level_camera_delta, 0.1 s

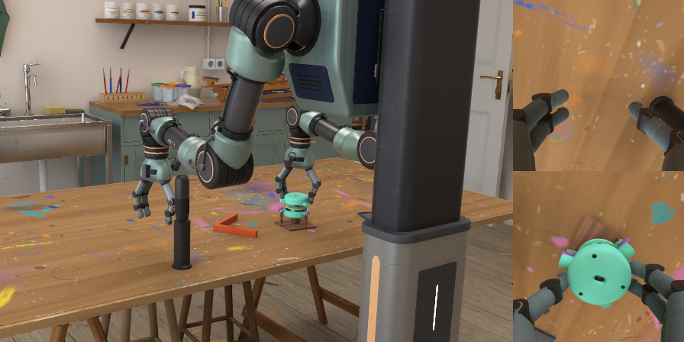R 132 467 1842, -1 100 3, -88 -2 48, 64, tips 0 -40 145, 12 41 146, -12 40 146. L -239 460 1586, -1 100 0, 79 1 -61, 69, tips 0 44 145, 12 -42 146, -12 -42 147. Base. Camera 553, 1 21 98, 100 -3 0

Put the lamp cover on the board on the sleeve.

R500506497505500501485t500510499i500491499m500494499 L500500500500500500499i500499500
